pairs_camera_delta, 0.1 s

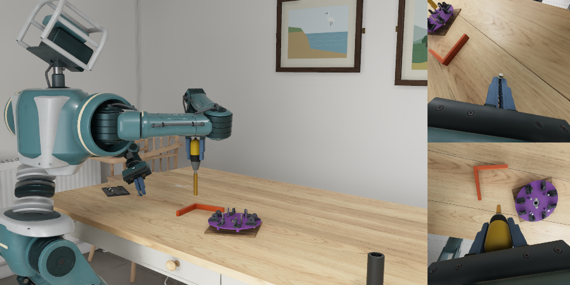R -64 49 1797, 0 99 14, 95 5 -32, 36. L -291 200 2054, 30 78 -54, -89 43 13, 4. Base. Camera 543, 0 -99 -14

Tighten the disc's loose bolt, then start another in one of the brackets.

R: position x=-40 y=-13 z=+35 rotation rx=+0.2 ry=+0.0 rz=+0.0 grip=-36 | L: position x=+40 y=+2 z=-40 rotation rx=-15.2 ry=-9.6 rz=+3.5 grip=-4
